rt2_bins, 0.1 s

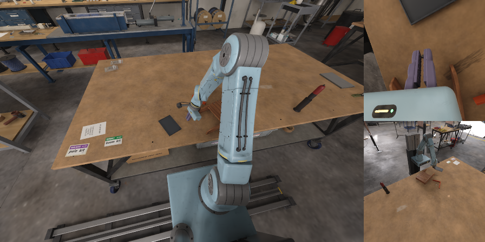R 485 37 71, -7 38 -92, 98 18 0, 6. Base. Camera 13 170 675, 60 -12 -79, -20 -98 0

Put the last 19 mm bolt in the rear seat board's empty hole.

0 124 110 132 140 130 116 255 128 128 128
